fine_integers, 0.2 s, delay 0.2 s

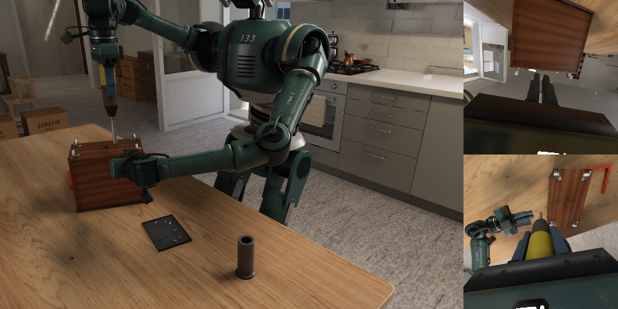R 501 -86 387, 1 0 -100, -18 -98 0, 37. L 505 -40 190, -18 -95 -24, 98 -20 8, 7. Base. Camera 886 822 577, -63 -68 -38, -74 68 1
50078,-8551,38656,31263,-2787,120,3718,50518,-3971,18990,15701,12037,-11533,700,0,0,0

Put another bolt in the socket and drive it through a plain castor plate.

54552,-14804,40949,31268,-2790,147,87,49859,177,16387,20267,8773,-6988,1700,-15,0,2
